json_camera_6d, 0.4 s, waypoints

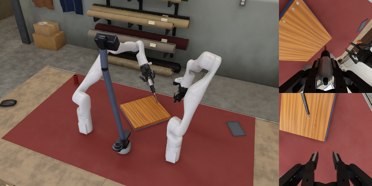R 288 52 1824, -27 76 59, 76 -21 61, 39. L 85 -84 1924, 33 94 -8, 86 -34 -38, 29. Camera 2074, 1 -80 -60
{"right": {"position": [0.288, 0.052, 1.824], "rotation": [-0.591, -0.616, 0.520, 0.761, -0.213, 0.613], "gripper": 0.039}, "left": {"position": [0.085, -0.084, 1.924], "rotation": [0.388, -0.057, 0.920, 0.859, -0.338, -0.384], "gripper": 0.029}}

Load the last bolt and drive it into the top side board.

{"right": {"position": [0.368, 0.059, 1.767], "rotation": [-0.619, -0.535, 0.575, 0.775, -0.300, 0.556], "gripper": 0.053}, "left": {"position": [-0.004, -0.093, 1.917], "rotation": [0.348, -0.187, 0.919, 0.908, -0.178, -0.380], "gripper": 0.015}}
